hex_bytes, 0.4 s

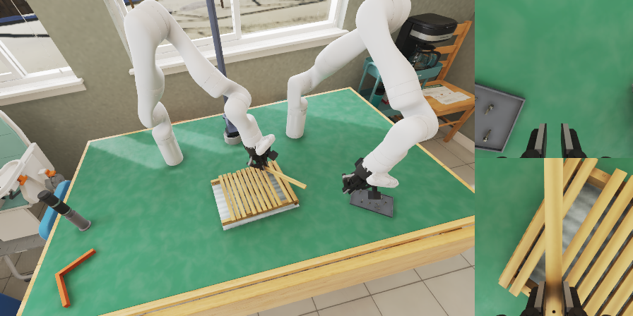R 42 676 601, 25 97 2, -66 19 -72, 15. L 352 699 472, -24 97 9, -97 -24 4, 15. Camera 795, -7 72 69, 100 10 0

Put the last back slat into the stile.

7A97148D169C6A4BEDFFE83460883EA037A9C42E07
